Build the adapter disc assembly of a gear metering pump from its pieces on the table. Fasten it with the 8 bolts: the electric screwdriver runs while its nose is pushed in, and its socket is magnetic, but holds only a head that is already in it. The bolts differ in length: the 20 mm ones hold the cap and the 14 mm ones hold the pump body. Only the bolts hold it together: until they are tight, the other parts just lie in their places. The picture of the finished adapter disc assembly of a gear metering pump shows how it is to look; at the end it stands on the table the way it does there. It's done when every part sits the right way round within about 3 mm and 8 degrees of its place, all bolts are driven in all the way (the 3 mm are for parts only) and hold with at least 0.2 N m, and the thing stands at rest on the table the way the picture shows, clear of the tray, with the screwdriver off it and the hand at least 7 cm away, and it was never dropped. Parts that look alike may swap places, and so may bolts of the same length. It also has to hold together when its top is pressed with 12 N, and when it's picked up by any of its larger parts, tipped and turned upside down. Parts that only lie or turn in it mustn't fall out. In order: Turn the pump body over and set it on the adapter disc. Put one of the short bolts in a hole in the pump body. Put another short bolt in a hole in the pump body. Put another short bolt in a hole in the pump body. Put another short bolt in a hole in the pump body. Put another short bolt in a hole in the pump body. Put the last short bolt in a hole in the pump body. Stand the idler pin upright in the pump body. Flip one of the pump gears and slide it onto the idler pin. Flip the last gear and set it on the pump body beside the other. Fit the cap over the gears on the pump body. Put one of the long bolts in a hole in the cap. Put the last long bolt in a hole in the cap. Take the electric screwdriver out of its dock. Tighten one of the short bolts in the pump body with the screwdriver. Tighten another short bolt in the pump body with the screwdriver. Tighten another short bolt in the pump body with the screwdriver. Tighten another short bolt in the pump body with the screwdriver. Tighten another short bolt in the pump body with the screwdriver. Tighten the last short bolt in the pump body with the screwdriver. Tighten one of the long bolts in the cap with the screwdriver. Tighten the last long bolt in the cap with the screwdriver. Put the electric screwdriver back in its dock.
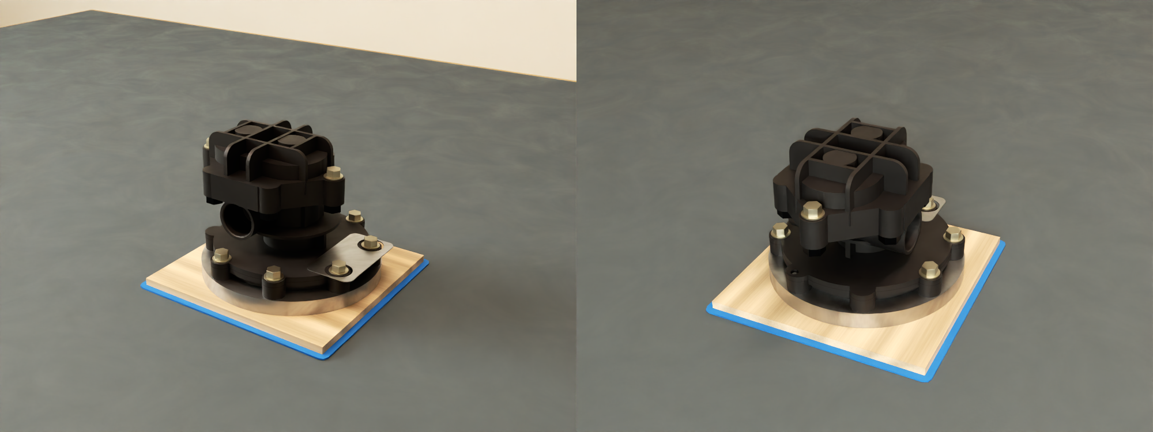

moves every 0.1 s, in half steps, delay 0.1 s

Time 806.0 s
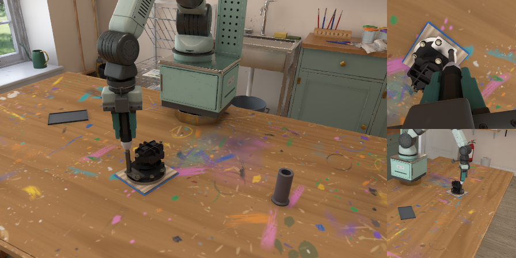C528 R460601427501600499401501486030e488481474

R500508500
hold
R500510500
hold
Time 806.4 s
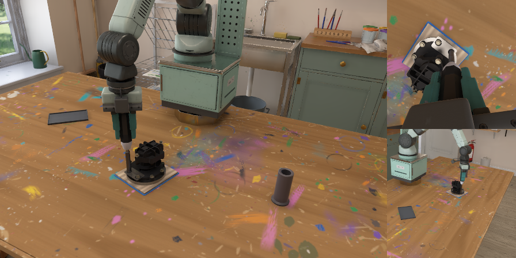C528 R460601427501600499401501486030e488481473

hold
hold
R500510502
hold
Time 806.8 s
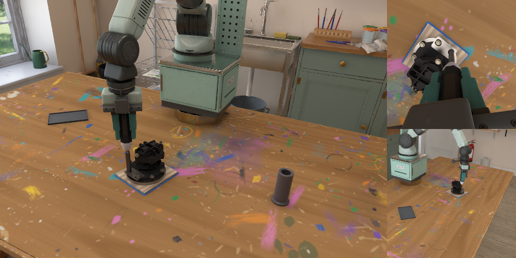C528 R460601427501600499401501486030e488481473

hold
R500510500500500500500
hold
hold
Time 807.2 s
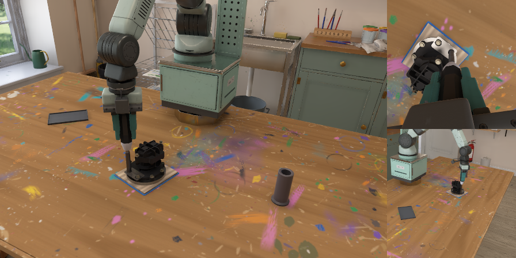C528 R460601427501600499401501486030e488481473

hold
hold
hold
hold
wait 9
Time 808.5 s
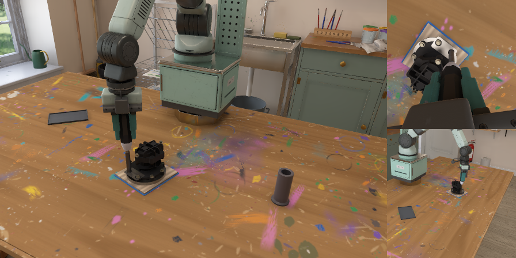C528 R460601427501600499401501486030e488481473

hold
hold
R500506502
R500500502
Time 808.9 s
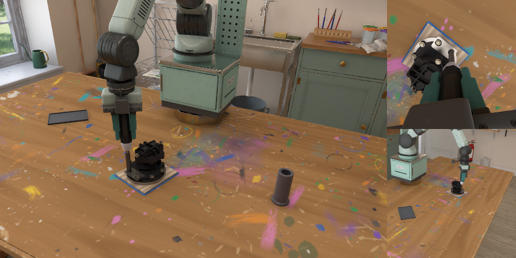C528 R460601427501600499401501486030e488481473

R501490506
R499480510500498500500
R498478520502492500500
R495482531504484500500
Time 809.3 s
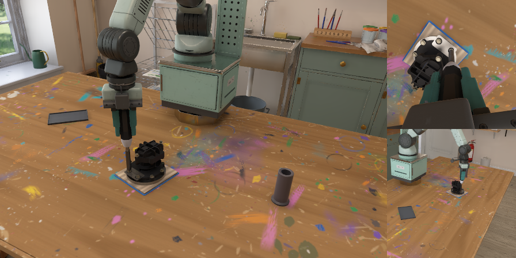C528 R460599428501600498401500485030e488479475

R498490532500476500500
R497496530500474500500
R497498525502480502500
R502500514502488500500
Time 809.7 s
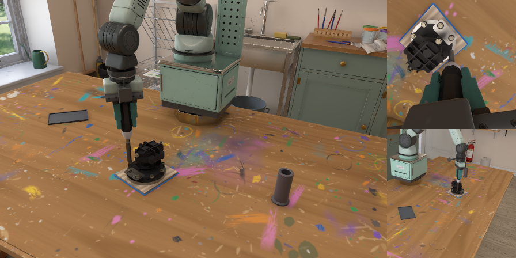C528 R459597435501600500405501468030e486475480

R501500506500494500500
hold
hold
hold
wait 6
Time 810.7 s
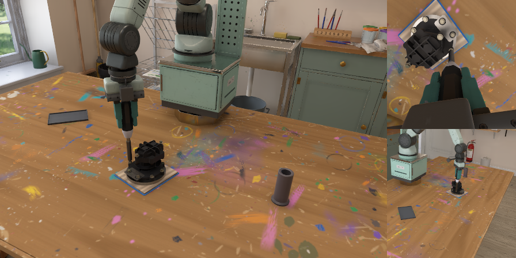C528 R459597436501600500407500464030e485475480

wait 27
R500502500
R502506500
R502508502
R500510502
R500512500
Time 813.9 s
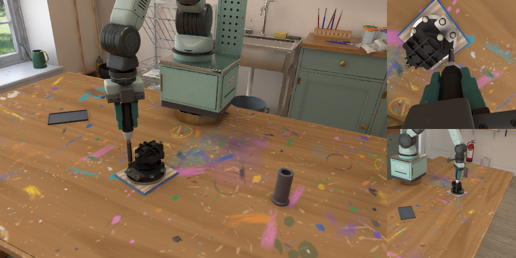C528 R459598436500600500407500464030e485475480

R500508500
hold
R500506502
R500506502
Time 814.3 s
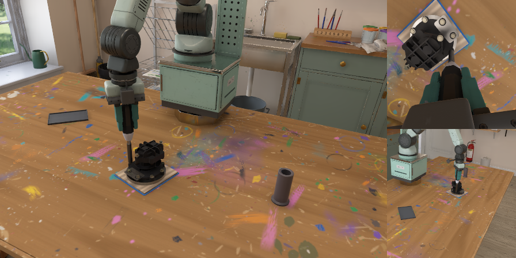C528 R459599436501600500407500464030e485476479

R500508502
hold
R500506500
R500508500
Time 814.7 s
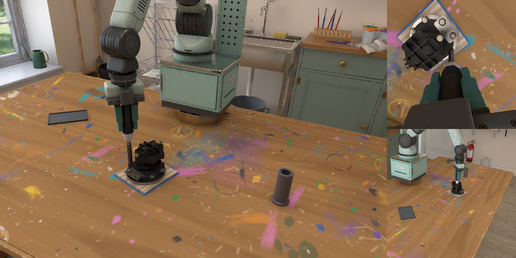C528 R459600436501600499407500464030e484476479

hold
hold
R500508502
hold
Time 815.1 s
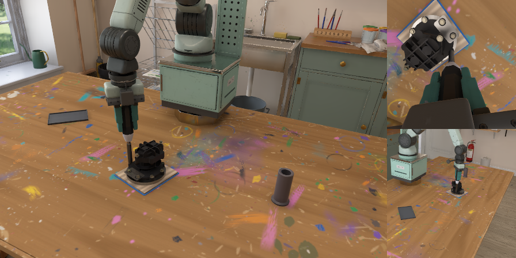C528 R459600436501600500407501464030e484476479

R500508502
hold
R500508502
R500510502
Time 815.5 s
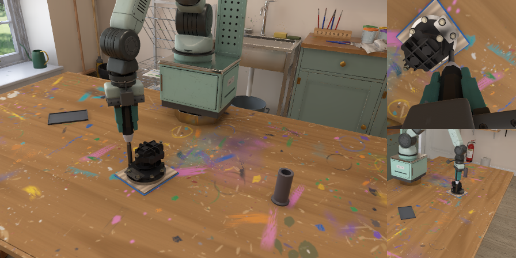C528 R459600436501600499407501464030e484476479

hold
hold
hold
R500508500
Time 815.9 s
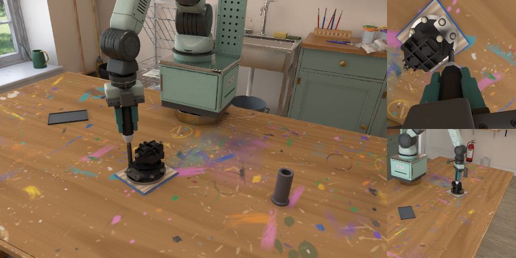C528 R459601436501600499407501464030e484477479

R500510500
hold
R500508502
hold
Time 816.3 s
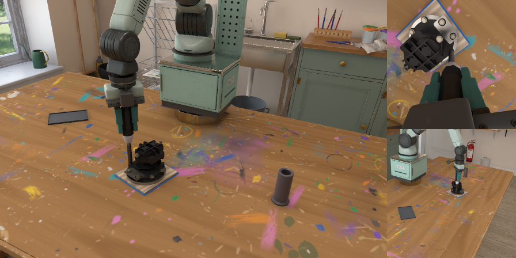C528 R459601436501600500407501464030e484477478

R500510502
hold
hold
hold
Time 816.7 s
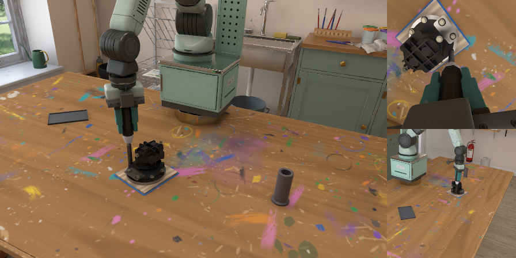C528 R459601436501600500407501464030e484477478

hold
hold
hold
hold
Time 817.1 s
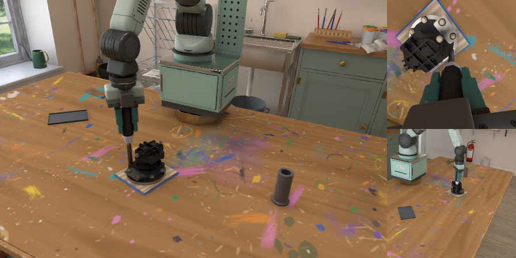C528 R459601436501600500407501464030e484477478

hold
hold
hold
hold
hold
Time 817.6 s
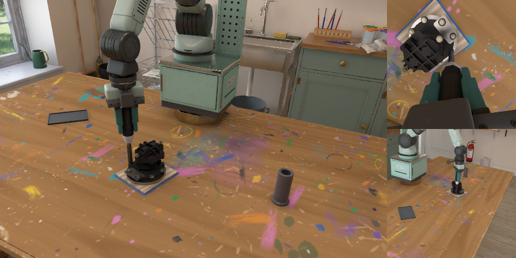C528 R459601436501600500407501464030e484477478

hold
hold
hold
hold
hold
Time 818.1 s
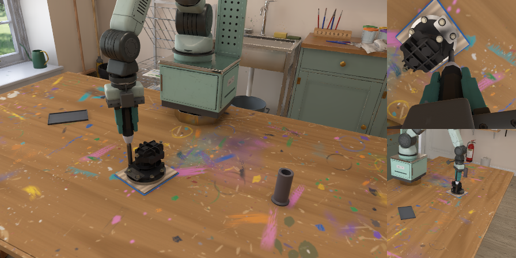C528 R459601436501600500407501464030e484477478

hold
hold
hold
hold
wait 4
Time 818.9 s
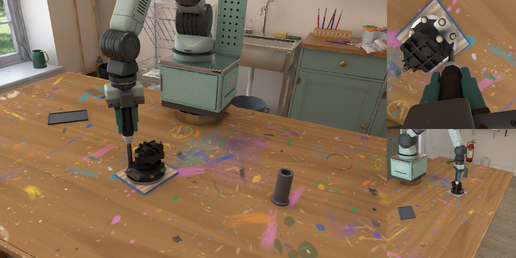C528 R459601436501600500407501464030e484477478

hold
hold
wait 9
R500506502
R500500500
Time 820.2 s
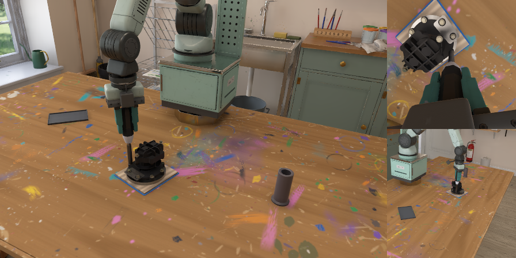C528 R459601436501600500407501464030e484477478

R502492502
R507482507500496500500
R512478515500490500500
R521478522504482498500
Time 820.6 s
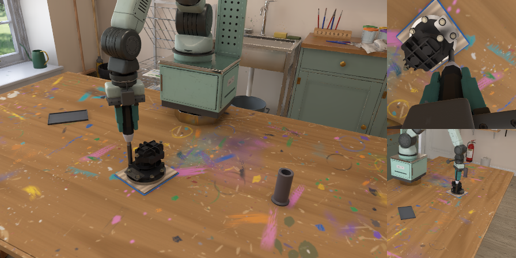C528 R460599437500600498407499463030e485475480

R522488522502474500500
R521494524500470500500
R519498522500472500500
R512500515500480500500
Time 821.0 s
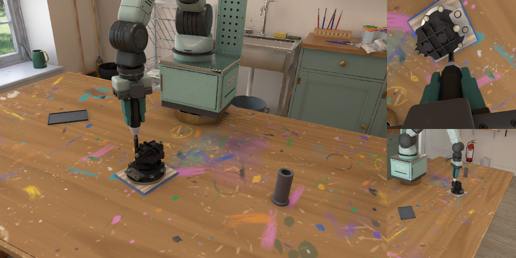C528 R464597442501600500415501447030e486471484

R505500510500490500500
R502498504500496500500
hold
hold
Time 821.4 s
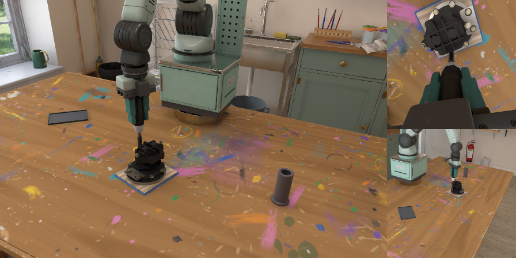C528 R466597444501600500421500439030e486470485

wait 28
R498498498
R498498496
R498500496
R500504498
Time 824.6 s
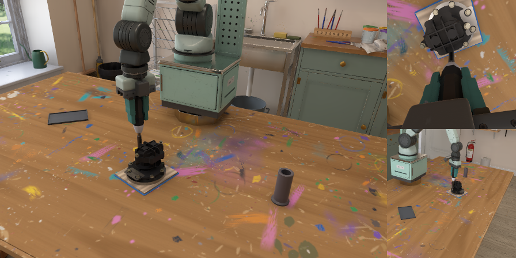C528 R466597444501600500421501439030e485471485

R500506500
R500508500
R500510500
R500510500
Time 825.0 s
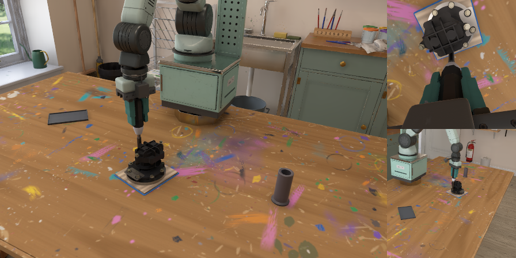C528 R466598443501600500421501439030e485471484

hold
R500508500
hold
hold
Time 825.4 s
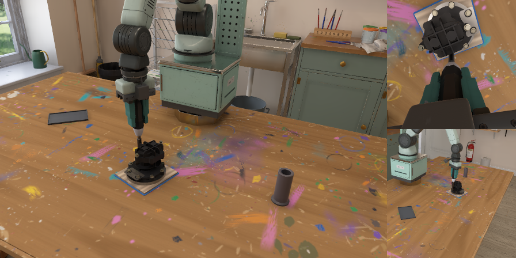C528 R466599443501600500421501439030e484472483

R500506500
hold
R500506500
hold
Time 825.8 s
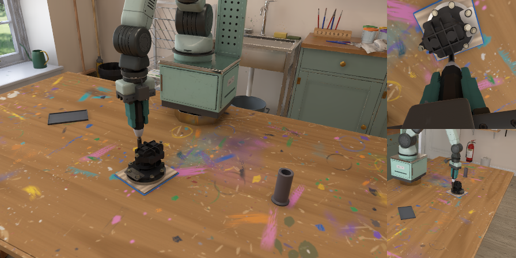C528 R466600443501600500421501439030e485472483

R500508502
hold
R500508500
hold
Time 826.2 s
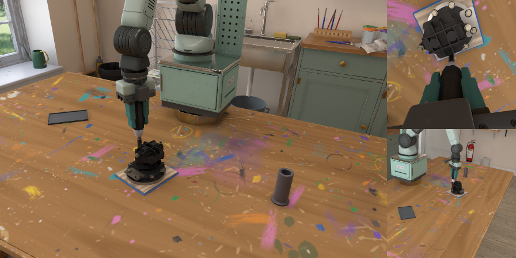C528 R466600443501600500421501439030e484473483

hold
R500508502
hold
R500508500
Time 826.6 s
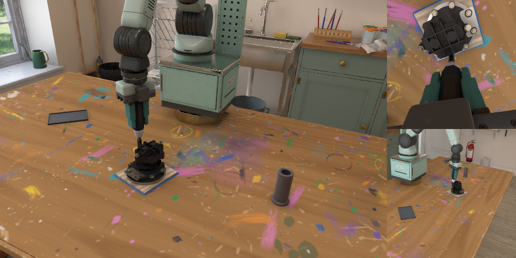C528 R466600443501600500421501439030e484473483

R500508500
hold
R498508502
hold
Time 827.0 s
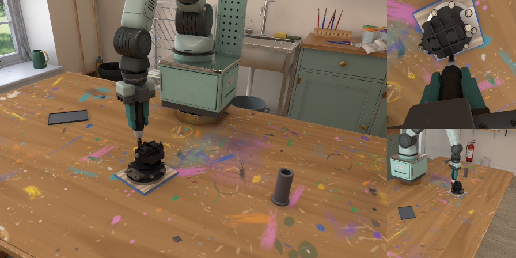C528 R466601443501600500421501439030e484473483

R500508500
R500508500
hold
R500510502
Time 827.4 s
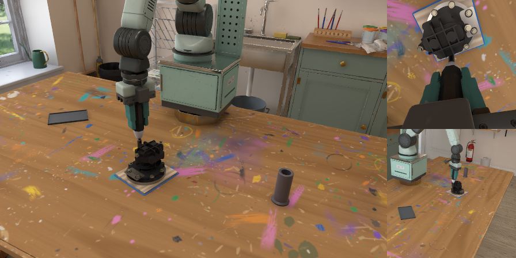C528 R466601443501600500421501439030e484473482

hold
hold
hold
hold
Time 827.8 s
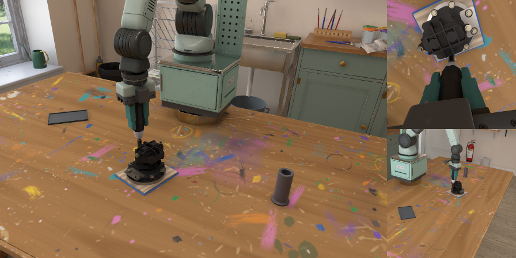C528 R466601443501600500421501438030e484473482

hold
hold
hold
hold
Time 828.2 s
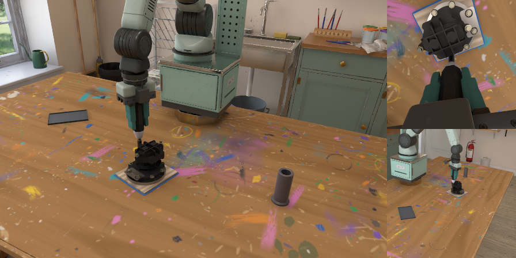C528 R466601444501600500421501439030e484473482

hold
hold
hold
hold
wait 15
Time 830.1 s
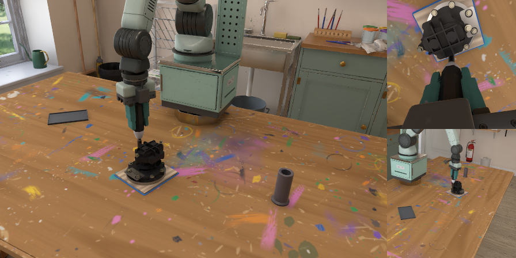C528 R466601443501600500421501439030e484473482

hold
hold
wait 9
R498502500
R498496500
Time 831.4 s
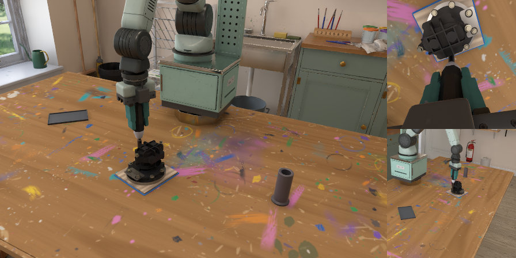C528 R466601443501600500421501439030e484473482

R498484502
R498468504
R497448506
R501438506
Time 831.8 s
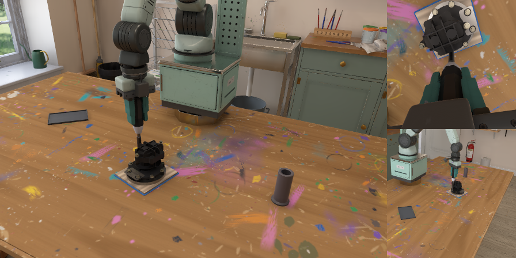C528 R465596444501600500421500439030e485471485

R507438505500498500500
R517446506500494500500
R536464502500490500500
R554482496500486500500
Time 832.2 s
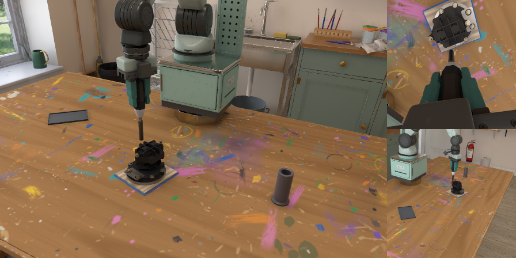C528 R468584445500600500423500436030e489464494

R558496496500486498500
R552504496500488498500
R534506498500492500500
R518504500500496500500
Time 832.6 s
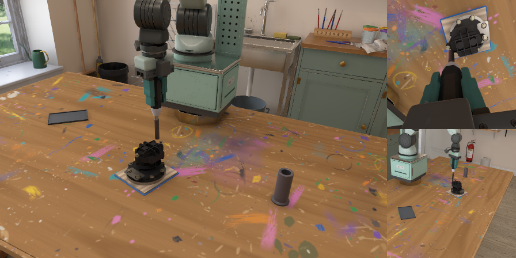C528 R480584445501600500429501429030e493462495

R506502499
hold
hold
hold
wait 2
